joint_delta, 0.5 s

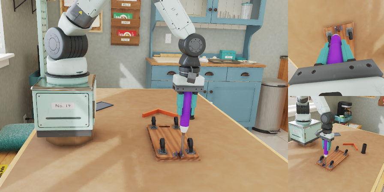R joints 44 39 26 111 -28 36 -87, 413 -211 179, -1 -1 -100, -100 3 1, 32. Camera 144 -1026 453, 14 95 -26, 99 -14 4

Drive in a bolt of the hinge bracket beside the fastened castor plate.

R496503497502498495504469
